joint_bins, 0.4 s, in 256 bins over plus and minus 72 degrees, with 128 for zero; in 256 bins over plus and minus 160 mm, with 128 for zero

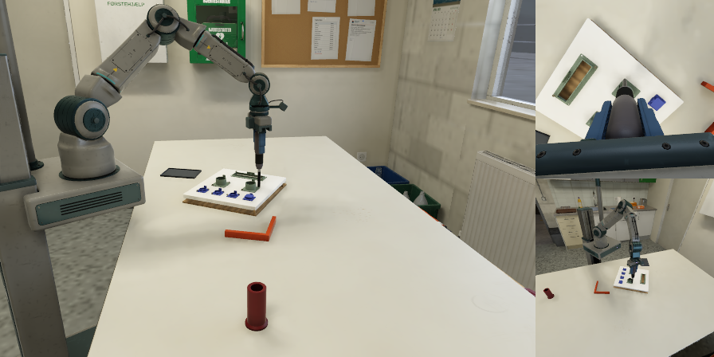R joints -15 45 -41 94 35 54 -22, 600 -119 182, 1 0 -100, -28 -96 0, 34. Torso joints 546. Base. Camera -253 -1186 569, 60 72 -34, 77 -64 2

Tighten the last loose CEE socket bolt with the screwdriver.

128 128 128 128 128 128 128 57 128 128 128 128
